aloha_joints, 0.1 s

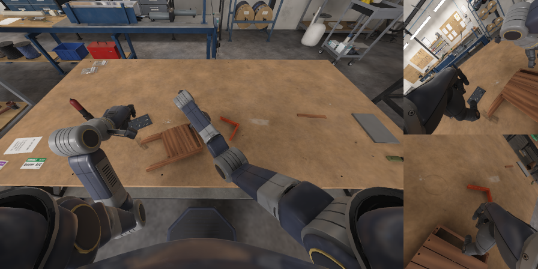R joints -30 54 -6 44 -22 -100 96, 572 14 80, -6 19 -98, 40 -89 -20, 26, tips 16 18 107, 16 75 108, 6 44 74, -10 41 66, -21 39 59. L joints 29 16 -8 133 19 -92 -9, 449 270 255, 34 0 -94, -94 0 -34, 27, tips 16 -18 106, 16 -76 107, 6 -44 74, -10 -40 66, -21 -39 60. Torso joints 579. Base. Head 0 55. Camera 106 1 670, 57 0 -82, 0 -100 0
[0.510, 0.277, -0.141, 2.313, 0.336, -1.606, -0.162, 0.28, 0.016, -0.018, 0.106, 0.016, -0.076, 0.107, 0.006, -0.044, 0.074, -0.010, -0.040, 0.066, -0.021, -0.039, 0.060, -0.526, 0.935, -0.096, 0.775, -0.377, -1.745, 1.679, 0.27, 0.016, 0.018, 0.107, 0.016, 0.075, 0.108, 0.006, 0.044, 0.074, -0.010, 0.041, 0.066, -0.021, 0.039, 0.059, 0.579, 0.000, 0.000, 0.000, -0.001, 0.958]

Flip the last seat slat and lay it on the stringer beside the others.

[0.510, 0.276, -0.141, 2.313, 0.336, -1.606, -0.162, 0.28, 0.016, -0.018, 0.107, 0.016, -0.076, 0.107, 0.006, -0.044, 0.074, -0.010, -0.040, 0.066, -0.021, -0.039, 0.060, -0.507, 0.935, -0.096, 0.781, -0.379, -1.744, 1.659, 0.27, 0.017, 0.019, 0.107, 0.016, 0.075, 0.108, 0.006, 0.044, 0.074, -0.010, 0.041, 0.065, -0.021, 0.039, 0.060, 0.579, 0.000, 0.000, 0.000, -0.002, 0.958]
